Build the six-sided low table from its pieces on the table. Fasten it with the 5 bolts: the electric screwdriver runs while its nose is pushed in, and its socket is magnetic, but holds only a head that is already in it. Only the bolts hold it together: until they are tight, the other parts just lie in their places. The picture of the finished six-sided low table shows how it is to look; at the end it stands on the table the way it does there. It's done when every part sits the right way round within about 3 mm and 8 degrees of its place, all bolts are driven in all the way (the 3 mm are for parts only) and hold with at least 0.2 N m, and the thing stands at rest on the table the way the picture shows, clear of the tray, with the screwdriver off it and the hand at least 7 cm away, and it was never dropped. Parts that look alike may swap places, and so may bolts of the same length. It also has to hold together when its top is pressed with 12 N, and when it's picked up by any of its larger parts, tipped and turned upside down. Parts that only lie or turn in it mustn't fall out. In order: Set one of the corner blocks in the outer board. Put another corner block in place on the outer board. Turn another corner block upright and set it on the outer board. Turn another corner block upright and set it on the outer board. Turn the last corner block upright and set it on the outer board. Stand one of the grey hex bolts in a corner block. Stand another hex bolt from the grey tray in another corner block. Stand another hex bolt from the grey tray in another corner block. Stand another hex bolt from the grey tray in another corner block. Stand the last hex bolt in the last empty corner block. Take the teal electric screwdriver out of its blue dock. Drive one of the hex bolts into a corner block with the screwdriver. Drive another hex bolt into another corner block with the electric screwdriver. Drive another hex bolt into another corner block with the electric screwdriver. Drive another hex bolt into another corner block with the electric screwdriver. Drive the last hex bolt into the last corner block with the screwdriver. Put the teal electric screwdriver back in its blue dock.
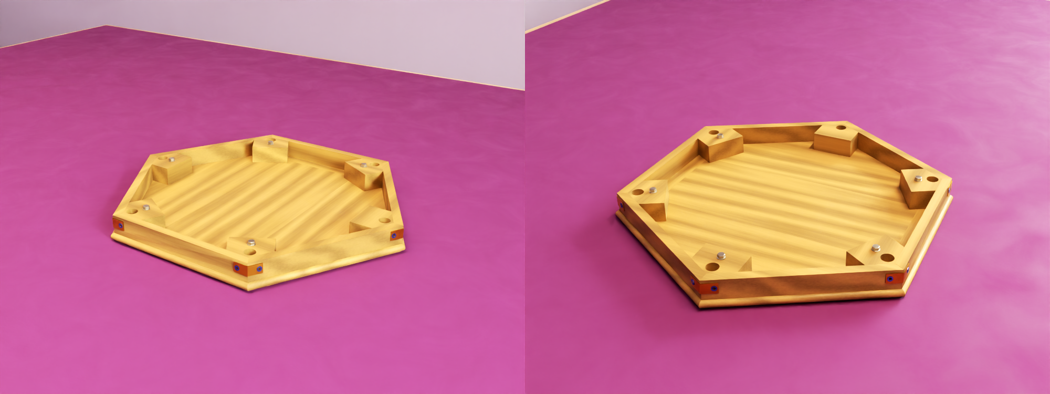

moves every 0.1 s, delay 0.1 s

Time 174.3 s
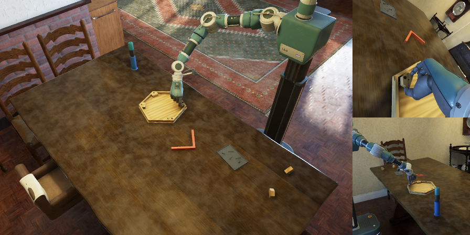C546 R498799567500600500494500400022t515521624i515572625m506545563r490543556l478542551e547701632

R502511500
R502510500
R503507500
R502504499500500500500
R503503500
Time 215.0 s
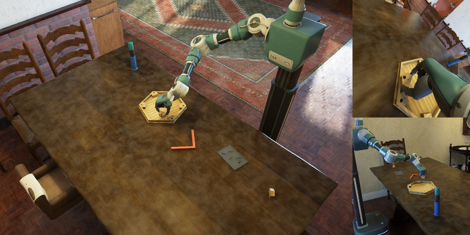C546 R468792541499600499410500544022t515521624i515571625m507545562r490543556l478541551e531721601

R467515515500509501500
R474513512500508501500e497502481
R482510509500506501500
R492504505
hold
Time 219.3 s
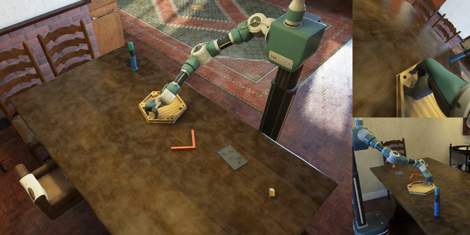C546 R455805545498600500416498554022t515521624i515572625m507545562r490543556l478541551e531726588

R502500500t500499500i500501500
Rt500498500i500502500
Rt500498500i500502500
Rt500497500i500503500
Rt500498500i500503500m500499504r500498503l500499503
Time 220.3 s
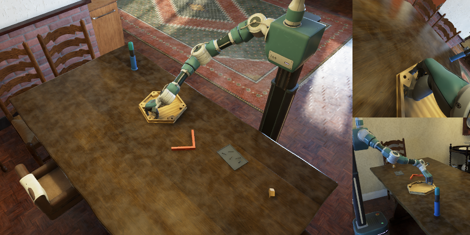C546 R455804545498600500416498554030t515516624i515578626m507544572r490541563l479539558e531725590

R505473506t500498500i500503500r500499503l500500502
R504474504r500499502
R502482501
Rt500499500
hold
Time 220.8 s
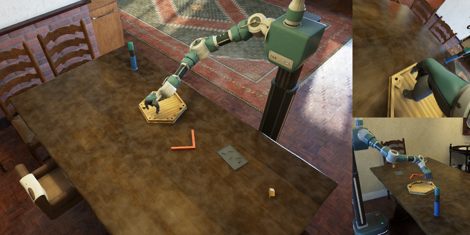C546 R456794547497600500416498554033t515514624i515580626m507544574r490540566l479539560e530722596

hold
R502499500
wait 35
R502499499
R508498495501497500500
R516496488503493499500
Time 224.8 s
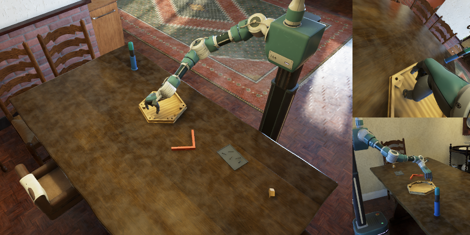C546 R457794546498600500415498552034t515514624i515580626m507544574r490540566l479539560e530722596

R524495481504489498500e499497501
R531494476505486497500
R536494472506484497500
R538494471506483497500
R540494469506483498500
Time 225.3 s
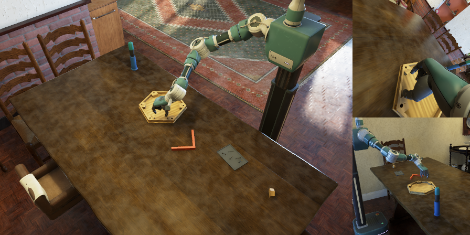C546 R473791534501600509404498529034t515513624i515580626m507544574r490540566l479539560e530722596

R541494468507483498500e499503489
R540495469507483499500
R538496471506484499500
R536498473506484499500
R534498474507483500500
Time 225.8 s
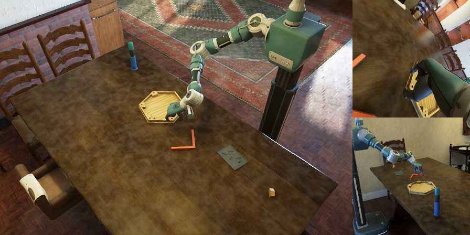C546 R491789520499598520400498502034t515513624i515580626m507544574r490540566l479539560e530724591

R534498474507483501500e500502482
R537499472507483501500
R539499470507482501500
R540500470507482501500
R540499471506483502500e504505474
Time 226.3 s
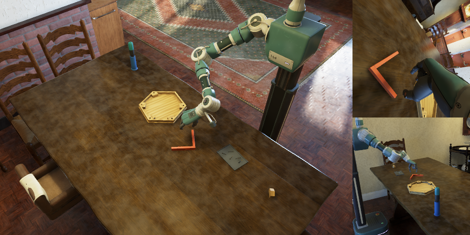C546 R512788503488594531406499466034t515513624i515580626m507544574r490540566l479539560e532727579

R540499471506483503500
R539500471506483503500
R540501471506483503500
R540501471506482504500e509504470
R539500472506482505500
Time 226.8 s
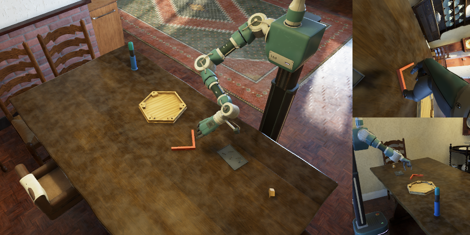C546 R531789488471589535421499438034t515513624i515580626m507544574r490540566l479539560e536730563

R536500474505483505500
R534501475504483505500
R535503475504483504500e512500473
R537504474504484505500
R540505472504484505500
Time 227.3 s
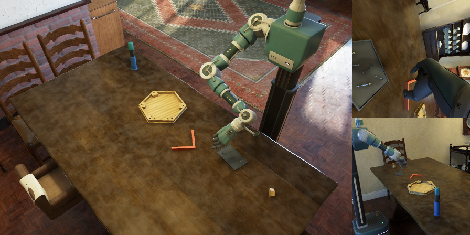C546 R549789474453583531444499417034t515513624i515580626m507544574r490540566l479539560e542731548

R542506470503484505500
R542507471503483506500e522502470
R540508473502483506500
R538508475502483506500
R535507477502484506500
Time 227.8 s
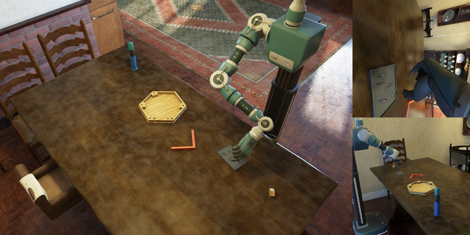C546 R569793458437575519471500404034t515513624i515580626m507544574r490540566l479539560e555733534

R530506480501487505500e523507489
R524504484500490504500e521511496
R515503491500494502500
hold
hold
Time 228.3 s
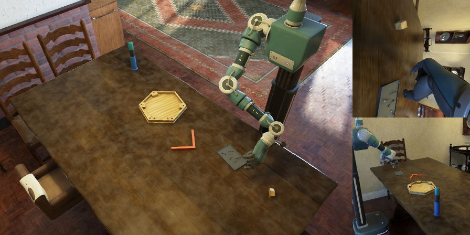C546 R579795451430571510486500401034t515513624i515581626m507544574r490540566l479539560e563736530

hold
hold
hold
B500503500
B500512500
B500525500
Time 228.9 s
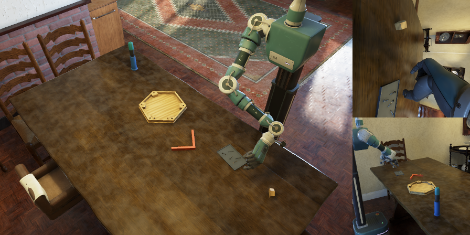C546 R579795450430571509486500401034t515513624i515580626m507544574r490540566l479539560e564736529

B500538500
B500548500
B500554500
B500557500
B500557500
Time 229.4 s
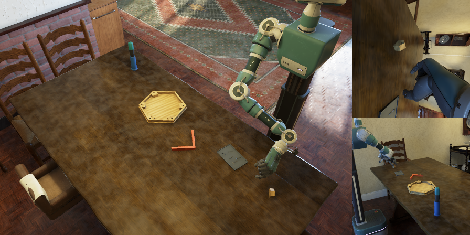C546 R595795433430571510486500401034t515513624i515580626m507544574r490540566l479539560e581736510

B500554500
B500548500
B500539500
B500529500
B500517500
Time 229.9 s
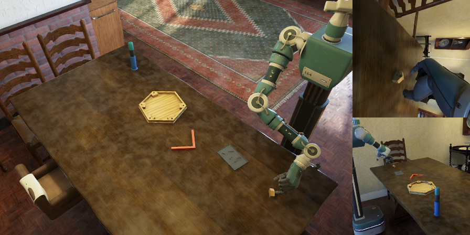C546 R612795414430571510486500401034t515513624i515581626m507544574r490540566l479539560e596736493

hold
hold
hold
hold
hold
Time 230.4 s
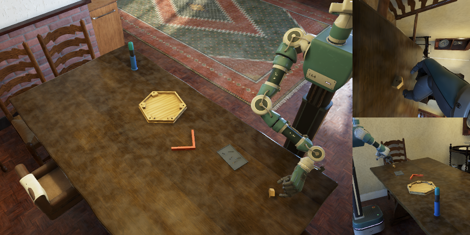C546 R613795413430571510486500401034t515513624i515580626m507544574r490540566l479539560e597736492

hold
hold
hold
hold
hold
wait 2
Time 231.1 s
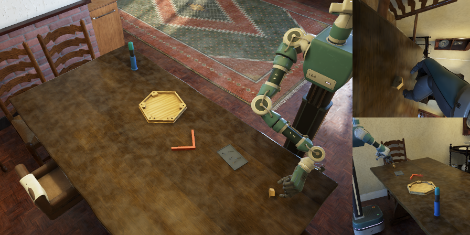C546 R614795412430571510486500401034t515513624i515581626m507544574r490540566l479539560e597736492

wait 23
R499503501
R496511502e504510508
R493518503e507516514
R493520504e508516515
R493517503e507513513
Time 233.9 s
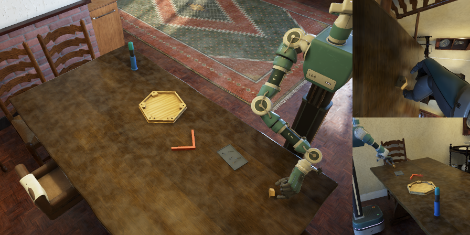C546 R611801413430571510486500401034t515513624i515581626m507544574r490540566l479539560e600741496

R494515503
R494513502e505508508
R495510501
R497507501e504505506
hold
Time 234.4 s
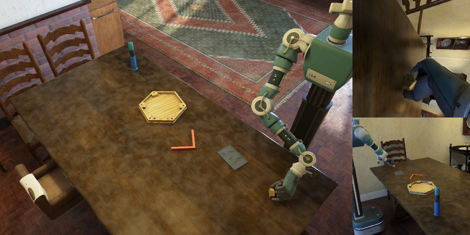C546 R608807414430571510486500401034t515513624i515581626m507544574r490540566l479539560e602745500

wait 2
Rt500505500i500495500
hold
Rt500505500i500495500
Rt500504500i500495500
Rt500504500i500494500
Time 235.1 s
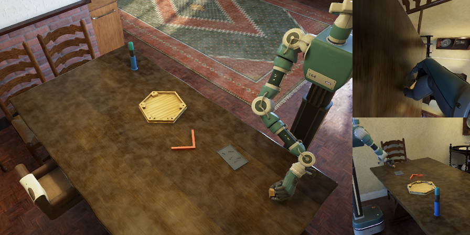C546 R608808414430571510486500401026t515519624i515575626m507544574r490540566l479539560e603745500

Ri500494500
Rt500499500i500499500
Rt500504499i500495499r500500499l500500499
Rt500509498i501491498m500500497r500500497l501500497
Rt501511498i501490498
Ri501490498m500500497r500500497
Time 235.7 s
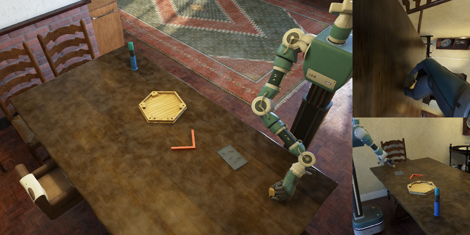C546 R608808414430571510486500401022t515520624i515571625m507544572r490540564l479539558e603745500

Rt501510499m500500497r500500497l500500498
Rm500500497l500500498
Ri501490498m500500497r500500497l500500498
Rm500500497r500500497l500501498
Rm500500497l500501498
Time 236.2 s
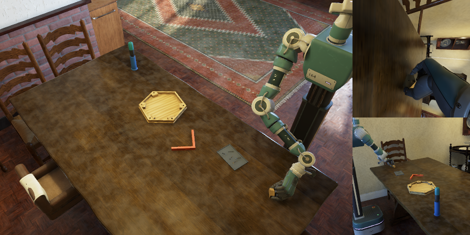C546 R608808414430571510486500401022t515521624i515571625m507544568r490540560l479539555e603745500

Rm500500497r500501497l500501498
Rt500510498m500500497l500501498
hold
R500499500m500501498r500501499l500501499
R500496500498501498500l500501499
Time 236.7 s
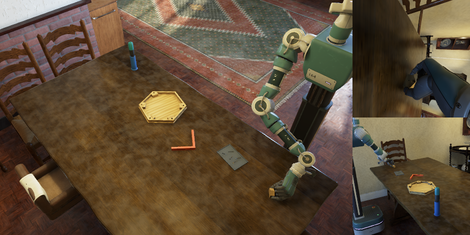C546 R608808414430571510486500401022t515521624i515571625m507544564r490541557l479541552e603745500

R500494500497502495500r500502499
R500494501495504492500
R499495501494505490500
R499496501492506488500
R498496501491507486500
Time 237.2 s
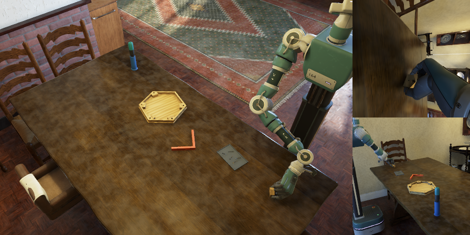C546 R608806414439579508481495402022t515521624i515571625m507545563r490543556l478542551e600746503

R498496501491508486500
R498496501491508486500
R499497501490507486500
R498497501491507486500e493502514
R498497501491507486500
